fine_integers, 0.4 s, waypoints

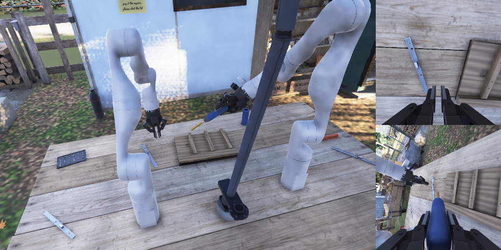R 342 -87 1037, 27 72 -64, 11 -69 -72, 32. L 453 225 888, -15 -4 -99, 4 -100 3, 10. Camera -545 268 1596, 81 -17 -56, -24 -97 -5
34233,-8743,103702,-22954,79,-3788,3198,45348,22481,88751,30958,657,-2417,959

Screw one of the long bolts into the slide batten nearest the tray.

33946,-8431,103639,-22761,36,-3847,2227,47134,38775,88169,30774,1499,-3527,980
